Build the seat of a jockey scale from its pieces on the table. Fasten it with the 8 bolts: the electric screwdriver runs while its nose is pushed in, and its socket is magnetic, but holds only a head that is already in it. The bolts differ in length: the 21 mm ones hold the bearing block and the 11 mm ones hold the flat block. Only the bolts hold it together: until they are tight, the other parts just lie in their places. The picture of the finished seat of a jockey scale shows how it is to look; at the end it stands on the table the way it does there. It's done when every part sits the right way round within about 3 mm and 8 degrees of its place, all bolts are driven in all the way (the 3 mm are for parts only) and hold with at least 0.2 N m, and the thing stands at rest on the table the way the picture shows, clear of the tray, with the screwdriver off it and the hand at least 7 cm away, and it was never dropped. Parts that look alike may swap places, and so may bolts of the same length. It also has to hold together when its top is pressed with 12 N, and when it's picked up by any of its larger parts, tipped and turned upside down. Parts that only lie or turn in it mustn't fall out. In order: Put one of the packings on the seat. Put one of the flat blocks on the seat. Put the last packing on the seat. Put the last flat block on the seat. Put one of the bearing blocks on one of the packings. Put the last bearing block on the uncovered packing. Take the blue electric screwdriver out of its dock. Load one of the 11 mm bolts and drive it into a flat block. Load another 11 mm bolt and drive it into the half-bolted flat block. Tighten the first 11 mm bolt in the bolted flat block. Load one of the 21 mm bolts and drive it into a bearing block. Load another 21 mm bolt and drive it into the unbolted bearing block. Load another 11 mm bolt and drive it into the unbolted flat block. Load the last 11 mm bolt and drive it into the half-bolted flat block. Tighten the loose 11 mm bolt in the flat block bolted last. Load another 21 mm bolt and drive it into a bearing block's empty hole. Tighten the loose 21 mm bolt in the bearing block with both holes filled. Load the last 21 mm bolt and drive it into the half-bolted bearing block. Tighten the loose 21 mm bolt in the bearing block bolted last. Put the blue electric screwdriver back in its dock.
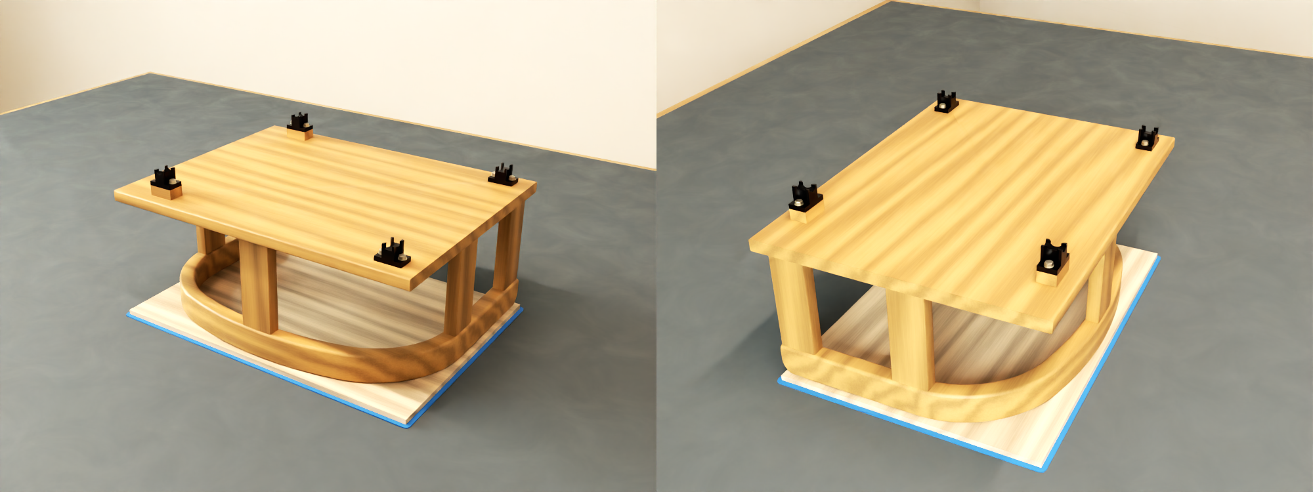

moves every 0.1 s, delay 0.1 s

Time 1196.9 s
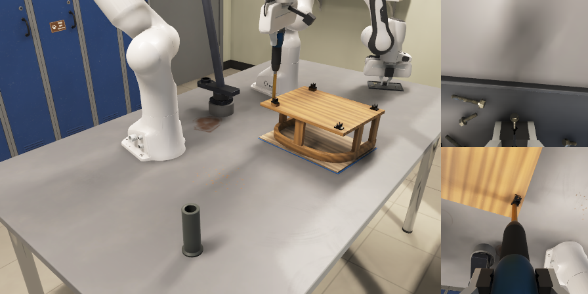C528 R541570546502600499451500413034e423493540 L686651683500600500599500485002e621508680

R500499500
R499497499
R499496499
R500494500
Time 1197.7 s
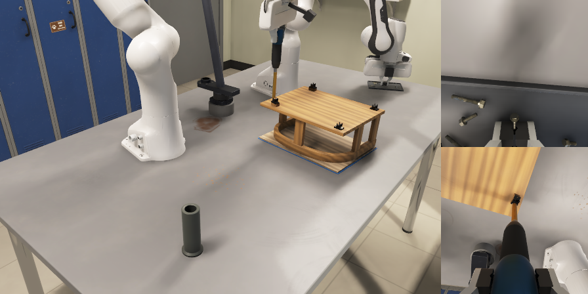C528 R541568546502600499451500413034e422493540 L686651683500600500599500485002e621508680

hold
hold
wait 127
L500499500
R499498501 L500496500
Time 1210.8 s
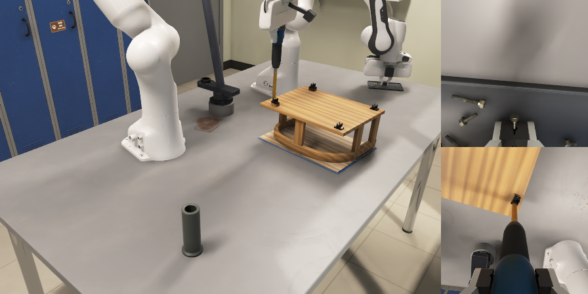C528 R541568546502600499451500413034e422493540 L686651683500600500599500485002e621508680

R500496501 L499491498499499500500
R501492501 L497486494499497502500
R506489501 L493482486498494504500
R514487501 L488481477496489506500
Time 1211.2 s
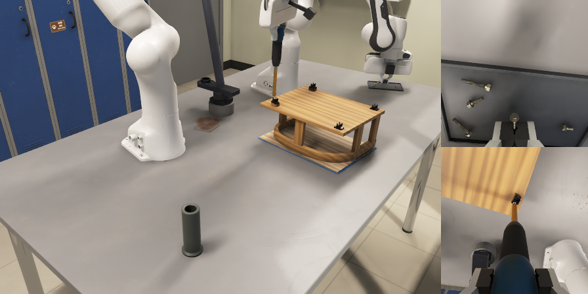C528 R541565546502600499451500413034e422493540 L685647682498600499599502488002e619506679

R525486502 L484483468495484509500
R535487503 L480486461495480512500
R542490504 L477488456495479514500
R547495504 L476489454495479515500
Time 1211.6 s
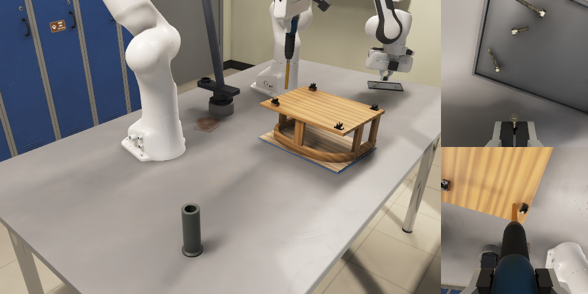C528 R553560547501600499451499413034e431490540 L678640668487599491598514512002e612500675

R549497504 L476489453496479516500
R549498504 L476489454497479517500
R549498504 L477489454498479517500
R549499504 L477490454498480518500
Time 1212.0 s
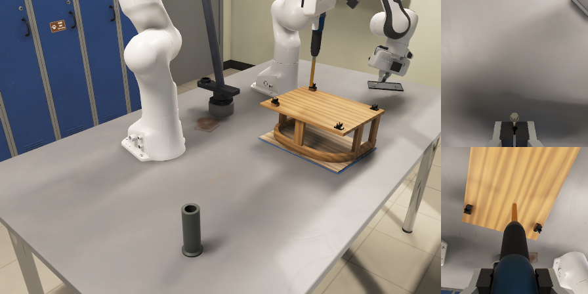C528 R573559549501600499451499413034e452487537 L668636649470593480584536540002e608498670

R549499505 L477490454499480519500
R549499504 L476490455500481519500
R550499504 L476489454501481519500
R549498504 L477489454502482520500
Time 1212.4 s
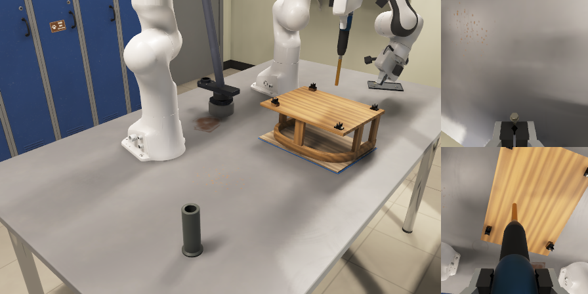C528 R594559550501600499451499413034e473490533 L658631630454583469557555562002e607497666

R546498505500500499500 L478489454503483521500e506503496
R541498504 L478489455503484521500
R533499503 L478489455504484521500
R522499501 L477489454505485522500
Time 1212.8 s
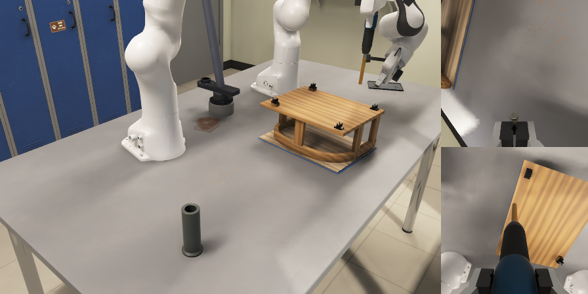C528 R613558552501600498450499413034e492498530 L648627611441570460522562575002e608498663

R512499502500500499500 L477488454505486523500
L477488455506486523500
R501499500 L477488455507487523500
L477488454507489523500
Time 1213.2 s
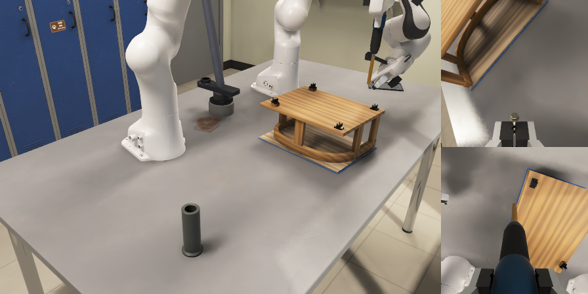C528 R617558552502600498450500413034e498502530 L638622592430553452486555582002e612500659

L477489455507490524500
L477490455508491524500
L477490455509492524500
L477490455509493524500e517516490
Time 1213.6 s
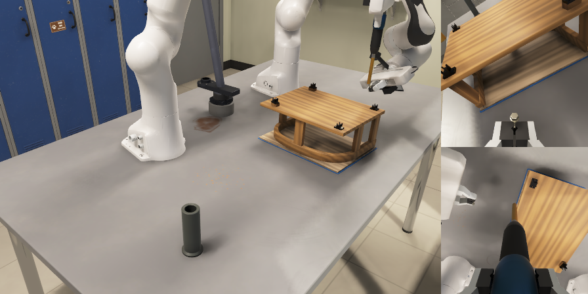C528 R617558552502600499450500413034e498502530 L628617573422534448459535584002e616504654

L479490457508493524500
L481491461508495522500
L484493468507497517500
L489495478504498512500
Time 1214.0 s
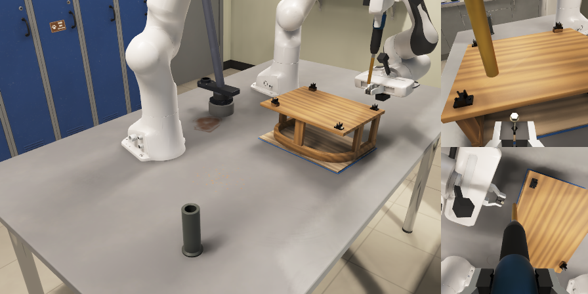C528 R617558552502600499450500413034e498502530 L619613556418516445445508583002e622510650

L494497487502498507500
L498499495501499503500
hold
hold
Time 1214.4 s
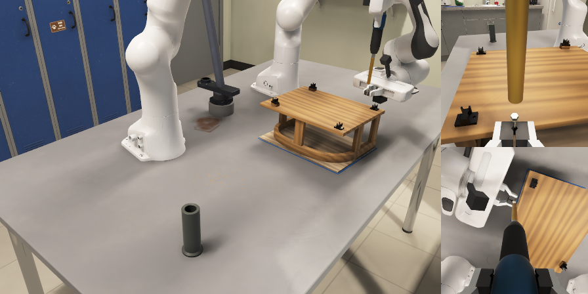C528 R617558552502600499450500413034e498502530 L617612552418510444444500583002e624513647

hold
R500499500
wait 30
R500500500
R501503500
R502505500
R502507500
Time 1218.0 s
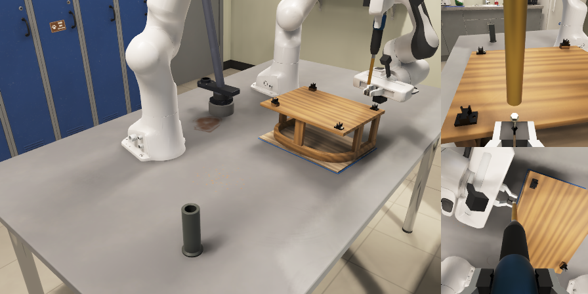C528 R617559552502600499450500413034e498502530 L617612552418510444444500583002e624513647

R501506500
R500505500
R500503500
R500501500
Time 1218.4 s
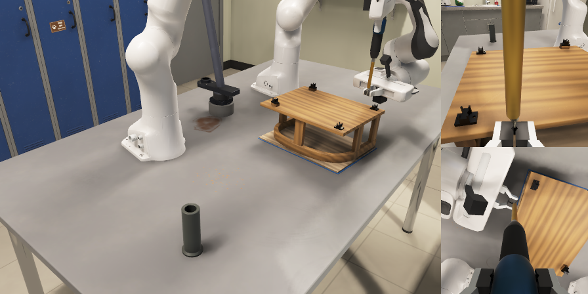C528 R618562552502600499450500413034e499503530 L617612552418510444444500583002e624513647

R500501500
R499501500
R499501501
R498501501
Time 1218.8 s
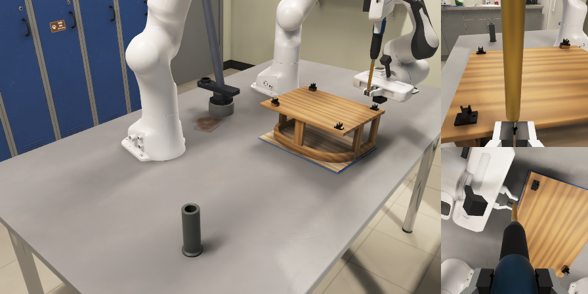C528 R618562552502600499450500413034e499502530 L617612552418510444444500583002e624513647

hold
R499501499
R500501498
R499501500
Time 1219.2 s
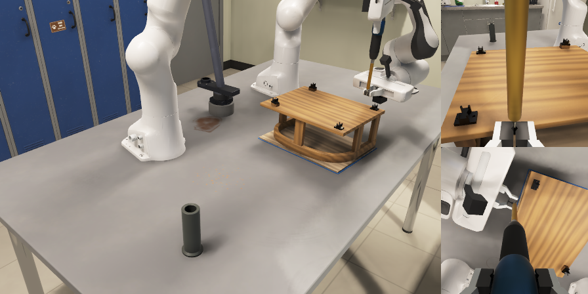C528 R617562552502600499450500413034e498502530 L617612552418510444444500583002e624513647

hold
R501501500
R503502499
R502502501
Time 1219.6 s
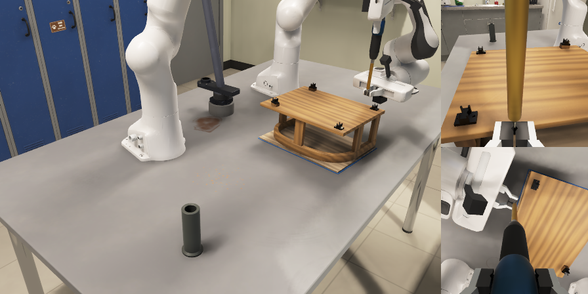C528 R617562552502600499450500413034e498502530 L617612552418510444444500583002e624513647

R500501502
R499501502
hold
hold
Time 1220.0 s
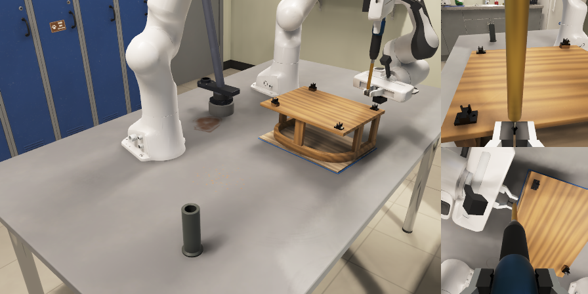C528 R617562553502600498450499413034e499502530 L617612552418510444444500583002e624513647

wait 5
R500502500
R500503499
R500504499
R500505499
R500507500
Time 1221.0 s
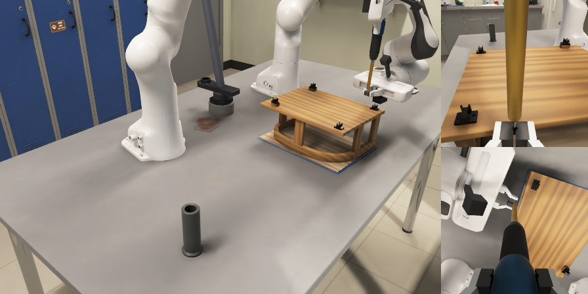C528 R617563552502600499450500413034e499502530 L617612552418510444444500583002e624513647

R501508500 L500498499499500501500
L500498499498500503500
L499498499498500504500
L499498500497500504500
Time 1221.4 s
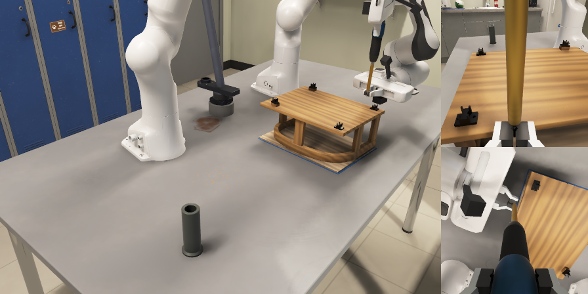C528 R618564552502600498450499413034e499503530 L617612552417508444444500583002e625514647

L500498500497500504500
L500499500497500504500
L500499499498499503500
R500502500
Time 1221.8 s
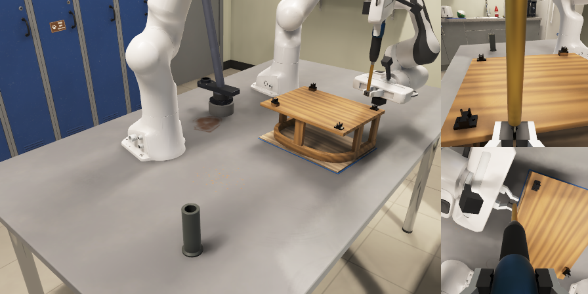C528 R618564553502600499450500413034e499503530 L617612552417501444444500583002e628517647

R499500500 L500498500
R499499500
R500499500
R500500500
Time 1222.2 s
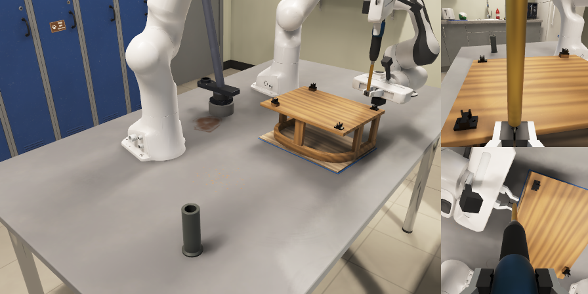C528 R618563552502600498450500413034e499502530 L617612551418500443443500582002e628517648

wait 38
L500500500500500500514
L500500500500500500512
R500500500
hold
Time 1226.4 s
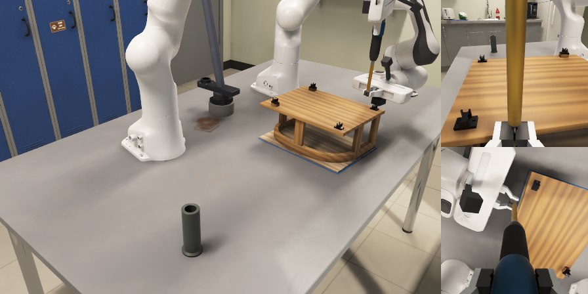C528 R618564552502600499450500413034e499502530 L617612551418500443443500582002e628517648

hold
hold
hold
hold
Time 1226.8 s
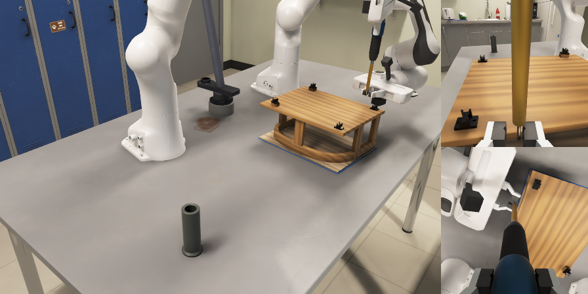C528 R618564553502600499450500413034e499503530 L617612551418500443443500582013e628517648

hold
R500497501 L502500502
R498495502 L505501504
R494494505 L511501507
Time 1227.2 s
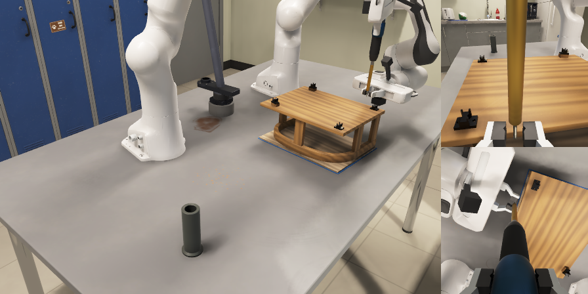C528 R618564553502600499450500413034e499503530 L617612552418500443443500582014e628517648

R487493509 L515501512500500499500
R479493514 L520502519500500496500
R472492520 L523503525500501492500
R467493525 L527506532499501488500
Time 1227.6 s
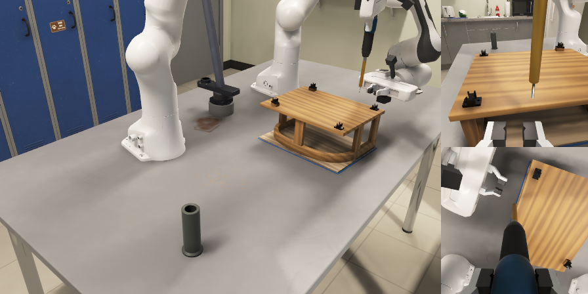C528 R611561557502600499450500413034e494499531 L624613558418504443443503582014e629517650

R463494527 L527509537499501484500
R461494526 L527512541500502482500
R461494526 L525512542500503480500
R462496527 L525513543500504480500
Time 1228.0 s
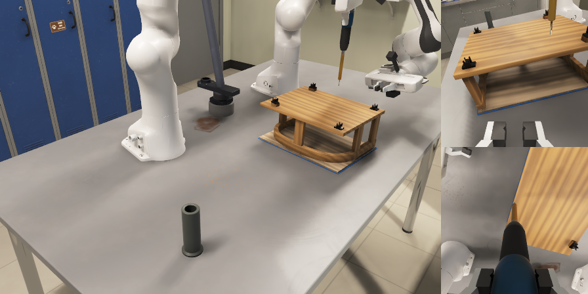C528 R596559568503600499450500413034e482493534 L636617574419522445447516583014e625512655

R465499526 L526512543500504480496
R469501522 L526513543501505480500
R475502518 L526512542501506479500
R484502511 L526512542501506480500
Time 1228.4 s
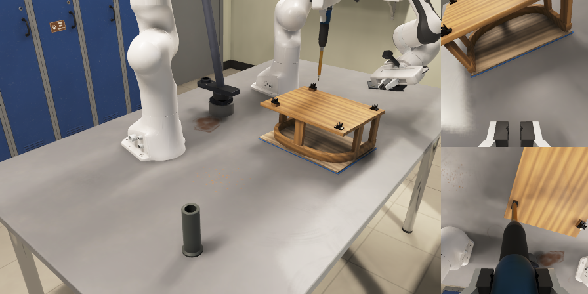C528 R581559579502600499450500413034e470490537 L647622592426544449460531586010e621507659

R491502506 L527512543502506480500
L526513543502507480500
L527512542503508481500e494495509
L527512542503509481500
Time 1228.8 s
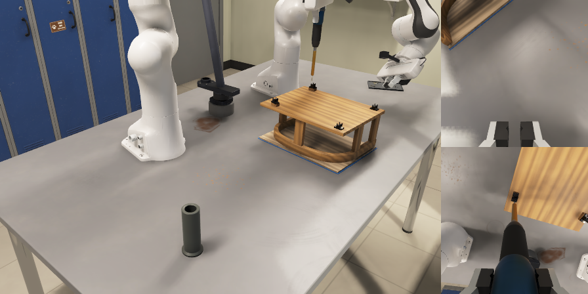C528 R578560581502600499450500413034e466489538 L658627610437564456478539589010e617504662

R500499500 L527512543503509481500
L527512543503509482500
L527512543504509482500
L527512542505510482500
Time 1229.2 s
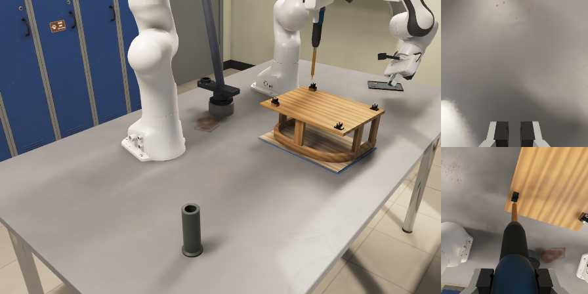C528 R578560581502600499450500413034e466489538 L670632628451580466500539592010e616503665

L527512542505511482500
L527512542506511483500
L527512542506511483500
L527511542507511483500
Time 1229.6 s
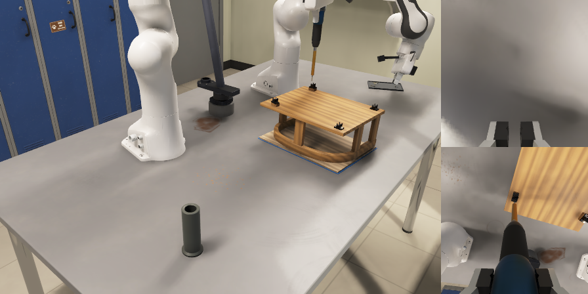C528 R578560581502600499450500413034e466489538 L681637646468592478523530593010e616503668

L526512543507511484500
L526512542507512485500
L526512541508512486500
L524509537508510487500
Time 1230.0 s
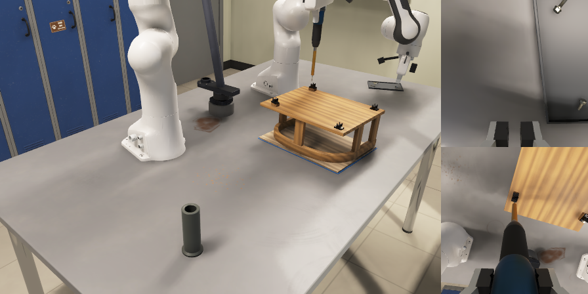C528 R578560581502600499450500413034e466489538 L693641664486599491544514589010e619505670

L519508529506508489500
L513505519504505492500
L508503510503503496500
L504501504
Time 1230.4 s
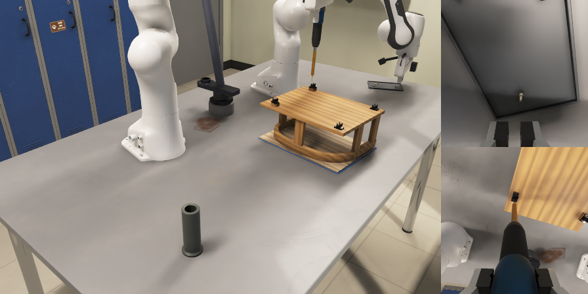C528 R578560581502600499450500413034e466489538 L700644675499600499554501584010e622508672

L501501501
hold
hold
hold
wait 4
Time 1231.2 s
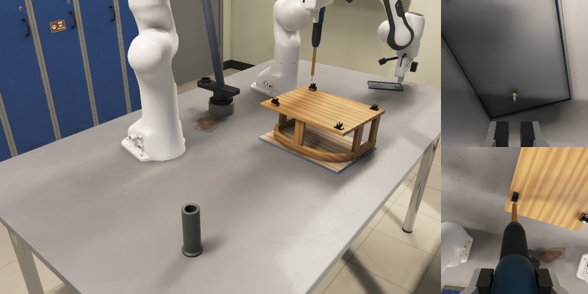C528 R578560581502600499450500413034e466489538 L700644675500600500554500584010e623508672

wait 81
R500500500 L500501500
R500502501 L499503501
R500504501 L497506501
R500506501 L496509502
R499507501 L497512502
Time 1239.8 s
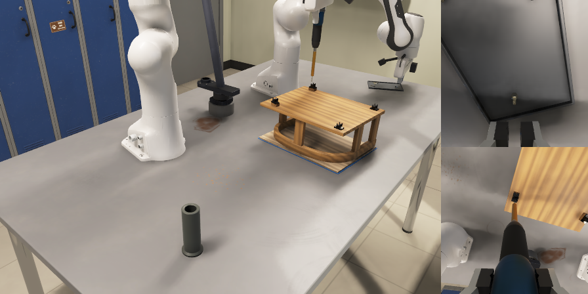C528 R578561581502600499450500413034e467489538 L700645675500600500554500584010e623509672

R499505501 L498511502
R500503500 L499508501
R500501500 L500506501
R500502500 L499506500
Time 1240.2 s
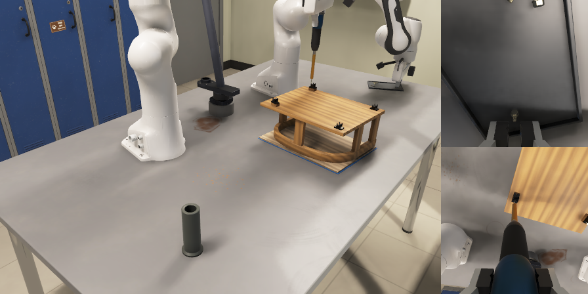C528 R578563581502600499450500413034e467489538 L699649676500600500554500584010e625511673

R500501500 L500504500
R500501500 L500502500
R500501500
R500502500 L500500500500500499497
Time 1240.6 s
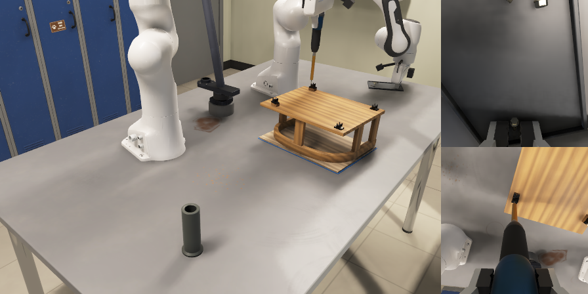C528 R578564581502600499450500413034e467489538 L699651676500600500554500584010e627512673

R500502500
R500501500 L500500500
hold
hold
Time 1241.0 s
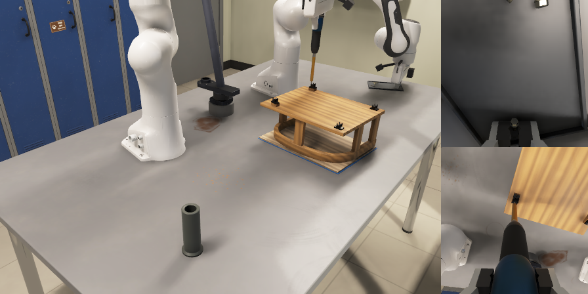C528 R578565581502600499450500413034e468489538 L699651676501600500554500584006e627512673

L499500501500500501497
L498500501
L497500502
L497500502500500499504
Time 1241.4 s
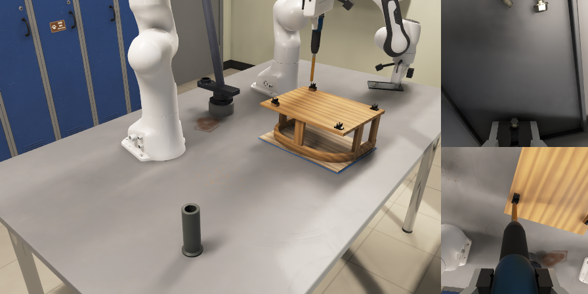C528 R578565581502600499450500413034e468489538 L698651676500600500555500584006e626512673

hold
hold
L500500500
hold
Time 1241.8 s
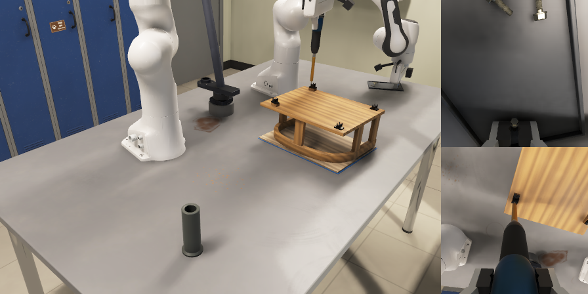C528 R578565581502600499450500413034e468489538 L698651677501600500554500584006e626512673

hold
hold
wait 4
L502498499
L503497498
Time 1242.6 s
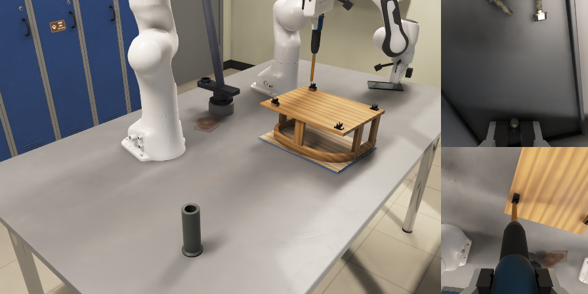C528 R578565581502600499450500413034e468489538 L698651677500600500554500584010e626512673

L504496498
L503497498
hold
hold
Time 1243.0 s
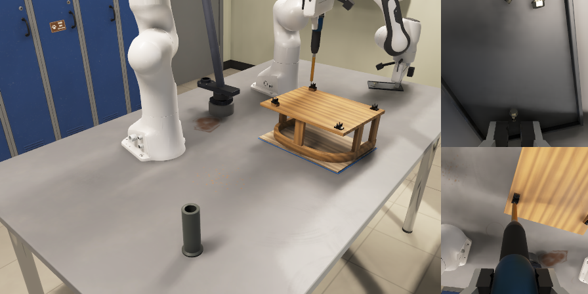C528 R578565581502600499450500413034e468489538 L699650676501600500554500584010e626511673

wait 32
R500500500 L500501500
R500501500 L500502500
R499502500 L500503500500499500500
R499502500 L500503500
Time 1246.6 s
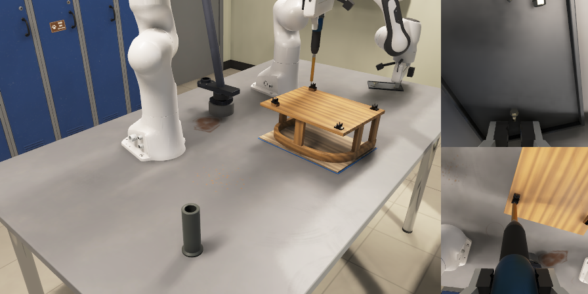C528 R578566581502600499450500413034e468489538 L699650676500600500554500584010e626511673

R500501500 L500503500
L500502500
L500502500
hold
